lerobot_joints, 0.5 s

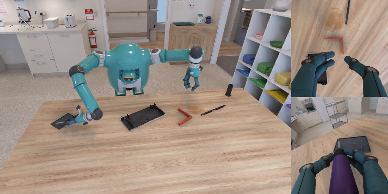R joints 118 49 -125 73 88 -107 -101, 516 -420 825, -34 -84 -43, -86 46 -21, 24, tips 0 -20 144, 12 20 146, -12 22 146. L joints 107 85 -55 87 -80 110 54, 522 379 1022, 0 0 -100, 91 41 0, 24, tips 0 21 145, 12 -20 147, -12 -20 147. Torso joints 383. Base. Camera 1442 -44 1586, -83 12 -55, 14 99 0
{"right_j1.pos": 118.0, "right_j2.pos": 48.5, "right_j3.pos": -125.2, "right_j4.pos": 73.0, "right_j5.pos": 88.3, "right_j6.pos": -106.9, "right_j7.pos": -101.2, "right_grip.pos": 19, "right_thumb_x.pos": 0.0, "right_thumb_y.pos": -20.3, "right_thumb_z.pos": 144.1, "right_index_x.pos": 11.5, "right_index_y.pos": 19.6, "right_index_z.pos": 145.5, "right_middle_x.pos": -11.5, "right_middle_y.pos": 21.5, "right_middle_z.pos": 145.8, "left_j1.pos": 106.9, "left_j2.pos": 85.3, "left_j3.pos": -54.7, "left_j4.pos": 87.2, "left_j5.pos": -79.9, "left_j6.pos": 110.0, "left_j7.pos": 54.4, "left_grip.pos": 19, "left_thumb_x.pos": 0.0, "left_thumb_y.pos": 20.9, "left_thumb_z.pos": 145.3, "left_index_x.pos": 11.5, "left_index_y.pos": -20.0, "left_index_z.pos": 146.5, "left_middle_x.pos": -11.5, "left_middle_y.pos": -19.8, "left_middle_z.pos": 146.7, "t1.pos": 383.5, "forward.pos": 0.0, "left.pos": 0.0, "turn_left.pos": 0.0}

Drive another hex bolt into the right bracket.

{"right_j1.pos": 123.4, "right_j2.pos": 61.7, "right_j3.pos": -120.0, "right_j4.pos": 76.7, "right_j5.pos": 91.8, "right_j6.pos": -102.7, "right_j7.pos": -105.2, "right_grip.pos": 7, "right_thumb_x.pos": 0.0, "right_thumb_y.pos": 7.4, "right_thumb_z.pos": 130.3, "right_index_x.pos": 11.5, "right_index_y.pos": 0.4, "right_index_z.pos": 138.4, "right_middle_x.pos": -11.5, "right_middle_y.pos": -3.4, "right_middle_z.pos": 134.9, "left_j1.pos": 106.8, "left_j2.pos": 85.3, "left_j3.pos": -54.7, "left_j4.pos": 87.3, "left_j5.pos": -79.9, "left_j6.pos": 109.9, "left_j7.pos": 54.3, "left_grip.pos": 19, "left_thumb_x.pos": 0.0, "left_thumb_y.pos": 21.6, "left_thumb_z.pos": 145.4, "left_index_x.pos": 11.5, "left_index_y.pos": -20.1, "left_index_z.pos": 146.5, "left_middle_x.pos": -11.5, "left_middle_y.pos": -20.6, "left_middle_z.pos": 146.8, "t1.pos": 383.6, "forward.pos": 0.0, "left.pos": -0.1, "turn_left.pos": 0.0}
